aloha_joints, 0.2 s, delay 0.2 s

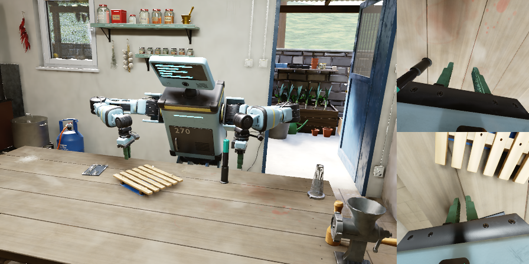R joints 134 81 -113 142 -90 83 -25, 306 -315 88, -9 3 -100, 99 -6 -9, 14. L joints 145 66 -110 117 -80 88 139, 449 332 172, 0 0 -100, 100 0 0, 44. Torso joints 359. Base. Camera 1818 453 691, -94 -22 -26, -24 97 3
[2.533, 1.146, -1.929, 2.034, -1.396, 1.528, 2.422, 0.40, 2.341, 1.410, -1.965, 2.487, -1.578, 1.456, -0.444, 0.13, 0.359, 0.000, 0.000, 0.000]

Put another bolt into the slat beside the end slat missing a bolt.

[2.535, 1.145, -1.928, 2.033, -1.396, 1.530, 2.422, 0.40, 2.349, 1.732, -1.953, 2.280, -1.376, 1.414, -1.074, 0.13, 0.358, 0.000, 0.000, 0.000]
